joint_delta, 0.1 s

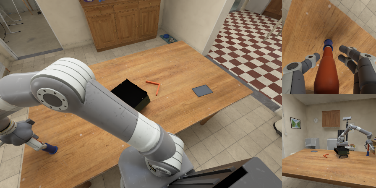R joints -45 39 19 82 -34 72 16, 398 531 145, 0 0 -100, 86 51 0, 55, tips 0 -40 175, 30 39 178, 0 39 178, -30 123 158. Torso joints 673. Base. Camera 8 125 776, 56 -26 -79, -42 -91 0

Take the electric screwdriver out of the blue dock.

R500502500505501491505479t500507498i500494499m500494499r500497502 B500500500
